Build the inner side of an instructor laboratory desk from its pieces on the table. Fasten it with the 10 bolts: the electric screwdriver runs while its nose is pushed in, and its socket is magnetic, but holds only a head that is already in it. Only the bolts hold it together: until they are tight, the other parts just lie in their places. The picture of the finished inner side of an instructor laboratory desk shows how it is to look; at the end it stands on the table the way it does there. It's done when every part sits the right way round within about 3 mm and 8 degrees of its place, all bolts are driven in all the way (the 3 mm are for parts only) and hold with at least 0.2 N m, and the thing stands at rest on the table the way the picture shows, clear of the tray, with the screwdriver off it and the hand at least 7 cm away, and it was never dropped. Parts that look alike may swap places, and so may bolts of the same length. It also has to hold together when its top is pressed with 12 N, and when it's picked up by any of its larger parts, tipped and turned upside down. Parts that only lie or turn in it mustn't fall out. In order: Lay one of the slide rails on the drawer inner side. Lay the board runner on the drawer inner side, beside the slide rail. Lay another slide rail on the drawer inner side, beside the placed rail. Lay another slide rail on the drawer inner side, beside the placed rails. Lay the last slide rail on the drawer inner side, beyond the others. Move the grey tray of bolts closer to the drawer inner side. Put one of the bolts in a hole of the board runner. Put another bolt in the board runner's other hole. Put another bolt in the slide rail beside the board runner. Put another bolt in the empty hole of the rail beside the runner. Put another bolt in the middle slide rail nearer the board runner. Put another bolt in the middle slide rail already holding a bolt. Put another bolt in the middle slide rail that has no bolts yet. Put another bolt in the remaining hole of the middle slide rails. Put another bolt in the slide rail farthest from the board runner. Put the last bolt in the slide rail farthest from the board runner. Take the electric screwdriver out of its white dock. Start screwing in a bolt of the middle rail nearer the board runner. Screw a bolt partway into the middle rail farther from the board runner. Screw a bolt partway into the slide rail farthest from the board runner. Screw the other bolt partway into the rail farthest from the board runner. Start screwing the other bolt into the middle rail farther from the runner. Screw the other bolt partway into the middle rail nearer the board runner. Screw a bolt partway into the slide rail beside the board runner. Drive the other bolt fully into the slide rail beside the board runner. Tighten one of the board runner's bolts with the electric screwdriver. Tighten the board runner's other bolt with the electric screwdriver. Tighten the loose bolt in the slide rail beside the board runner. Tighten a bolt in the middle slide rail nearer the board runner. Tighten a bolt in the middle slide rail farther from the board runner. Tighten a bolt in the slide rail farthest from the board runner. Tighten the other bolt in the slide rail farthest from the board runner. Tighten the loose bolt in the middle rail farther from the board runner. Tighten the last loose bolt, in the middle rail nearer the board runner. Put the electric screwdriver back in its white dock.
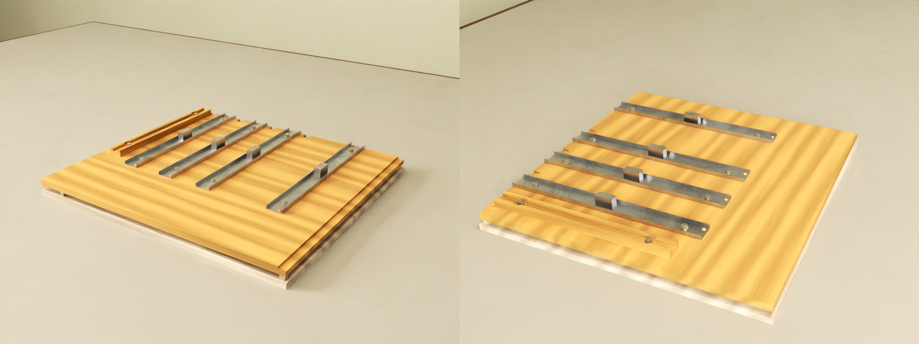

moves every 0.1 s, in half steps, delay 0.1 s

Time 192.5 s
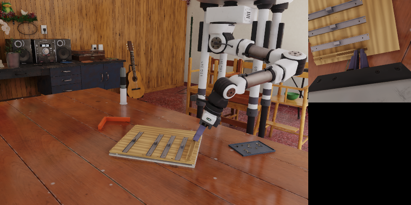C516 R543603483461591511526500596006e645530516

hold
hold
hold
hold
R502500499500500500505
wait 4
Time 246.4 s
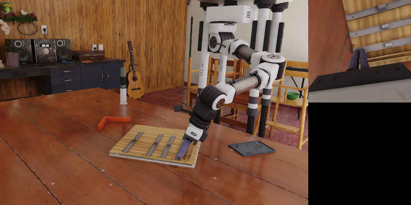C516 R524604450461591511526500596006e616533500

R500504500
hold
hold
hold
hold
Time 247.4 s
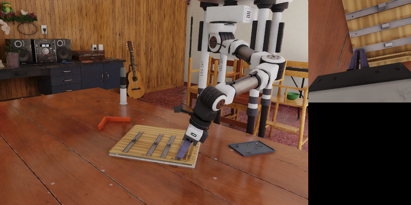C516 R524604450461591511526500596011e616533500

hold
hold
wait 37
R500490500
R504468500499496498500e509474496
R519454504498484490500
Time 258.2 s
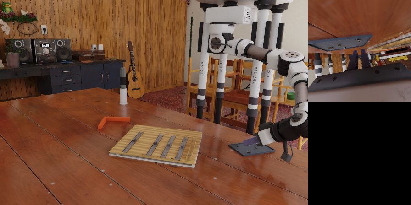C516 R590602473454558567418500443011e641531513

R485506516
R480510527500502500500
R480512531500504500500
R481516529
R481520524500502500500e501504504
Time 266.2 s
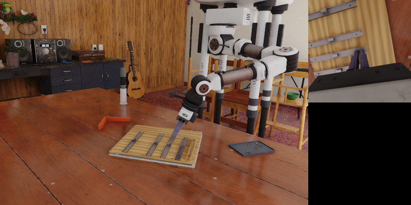C516 R523603492461592511527500596006e631526505

R500506500
R500504500
R501504502
R501504502
R500504500
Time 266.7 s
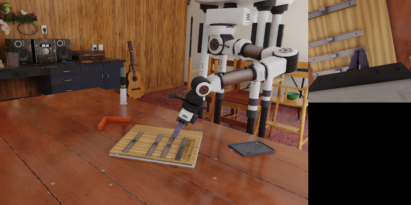C516 R523604493461591511527500596006e631527505

hold
hold
hold
hold
hold
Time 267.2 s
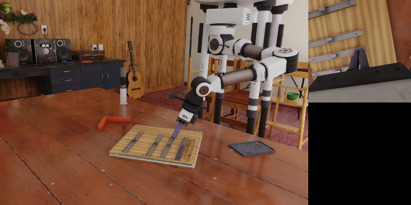C516 R523604492461591511527500596006e631527505

hold
hold
hold
hold
R500500500
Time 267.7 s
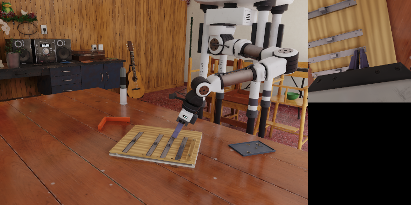C516 R523604492461591511527500596006e631527505

hold
hold
hold
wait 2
R500500500500500500505
hold
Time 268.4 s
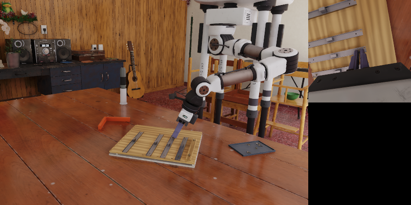C516 R523604492461592511527500596006e631527505

hold
hold
hold
hold
hold
hold
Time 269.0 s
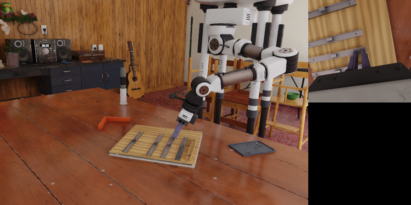C516 R523604492461592511527500596011e631527505

hold
hold
hold
hold
hold
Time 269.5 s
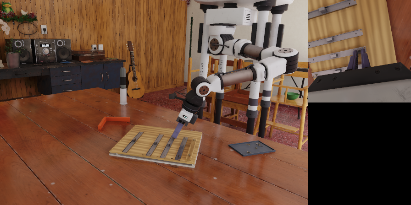C516 R523604492461592511527500596011e631527505

hold
R502488499500498500500
R506468500499496498500
R523456493499484492500
R546460487497464480500e514438503
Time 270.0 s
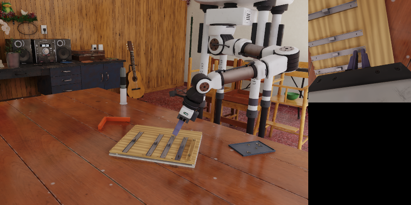C516 R525599492463592508522500598011e633523505

R565474484498448473500
R573488483500442468500
R575496482504440466500e498452501
R575502484507440467500
R575502489512442470500
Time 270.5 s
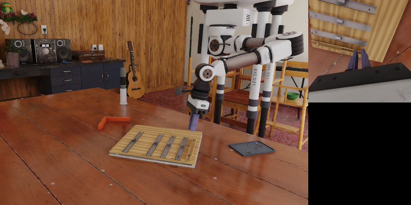C516 R543595487489599497471500596011e634509506

R576500490515442471500e496472500
R574500491516440470500
R572500492520440473500
R573500494523440476500
R571498496526442477500e508496505
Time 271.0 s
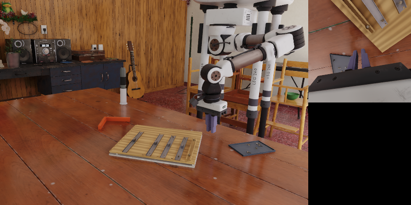C516 R562595485511598513426500567011e635505507

R570498497527442481500
R566498494528442485500
R566498494532440488500e520514514
R562496494533440492500
R560496494532440494500
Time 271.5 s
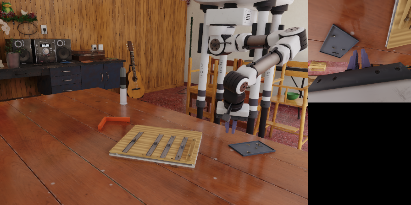C516 R580594483508589545402500519011e639508510

R560496494532442499500
R560496494533442502500e531528525
R558496490532442505500
R555496487531442508500
R553498488530442512500
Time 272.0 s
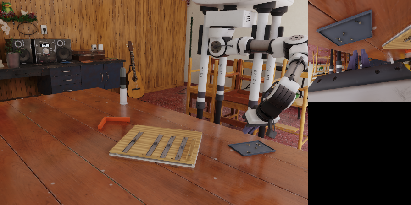C516 R595593481476572565406500466011e648516516

R548510490527448513500e527542530
R541524491520456514500
R529536491512468510500
R514544497506484504500
R503532497503496501500
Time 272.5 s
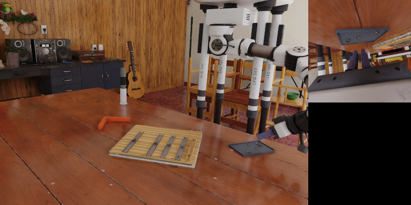C516 R604599478448558563423500436011e652528522

R500518500
hold
hold
hold
hold
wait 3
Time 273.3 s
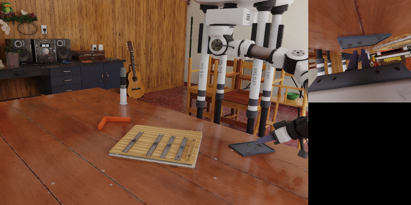C516 R604602478448557563423500436011e651529521

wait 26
R494502507500498500500
R485506516500496500500
R477510524500496500500e515496516
R475512529500496500500
R477514528500496500500
R479518523500496500500
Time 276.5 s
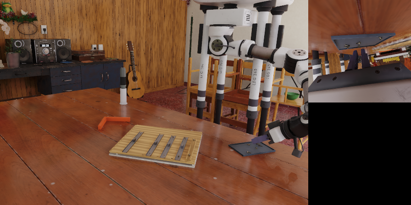C516 R599604484446557561425500434011e655529525

R485520516500496500500
R493520509
R497514503
hold
hold
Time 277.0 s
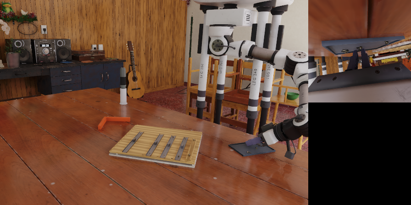C516 R597608487444557560426500432011e656532526

hold
hold
hold
R500502500500500500497
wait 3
R500502500500500500497
hold
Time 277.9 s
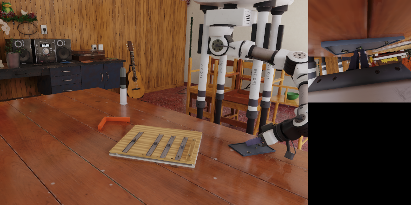C516 R597608487444557560426500432006e656532526

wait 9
R500496500
R499476498
R497452497497504497500e504462499
R485434493491518493500
R470432488485534489500
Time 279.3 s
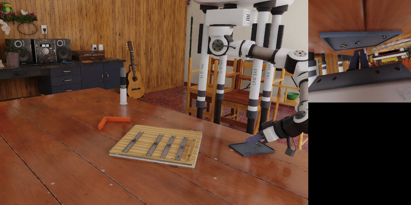C516 R596601486447559561425500434006e656525526

R452456482480548486500
R446478476475558486500e439452431
R441496473472562487500
R440502472469562491500
R439502470467560493500e436468451
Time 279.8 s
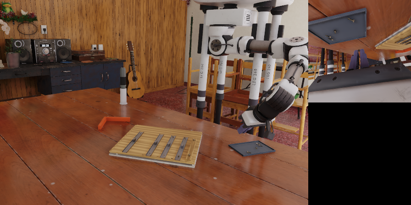C516 R585594482480575564404500470006e644515513

R439506470467560498500
R437506469467562502500
R435506465465562505500e448480471
R433502464467560508500
R433502464468560512500
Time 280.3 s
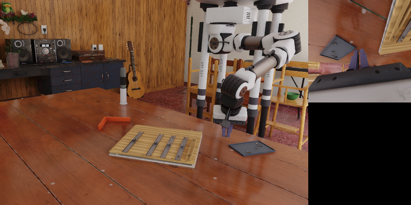C516 R567595473512592537405500531006e626508501

R429504465470562516500e467492487
R427502466473562519500
R425500467474560523500
R425498467478560526500e489506494
R425502471480562527500
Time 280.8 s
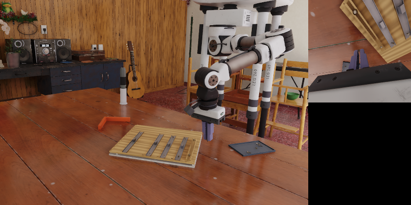C516 R547595464507600507436499577006e619509499

R422502470483562528500
R422504470486560531500
R423500472489560534500e492540497
R422500476493560533500
R424502480497558531500
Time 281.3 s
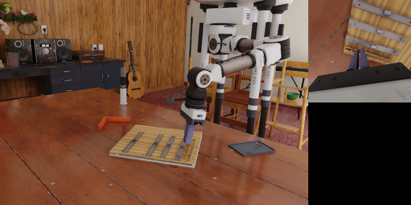C516 R527595457480598498487500599006e616518497

R433508483501552530500
R447512484501542525500
R464522490500528517500
R479530495502516510500
R491522499501508504500
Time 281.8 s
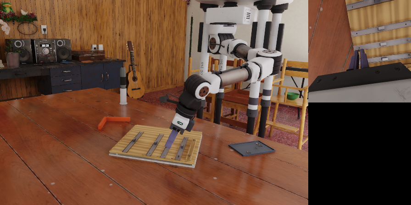C516 R513599453462592510525500597006e609531497

hold
hold
hold
hold
hold
hold
